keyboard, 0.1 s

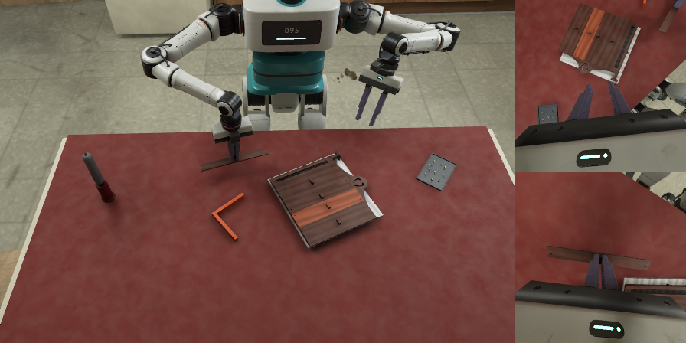R -103 1155 961, 0 100 1, 95 0 31, 7. L 349 1026 1013, -24 91 -35, -82 0 57, 39. Base. Camera 1235, -1 79 61, 100 2 0

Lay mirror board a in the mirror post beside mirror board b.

R> d23 s2 q1 x7
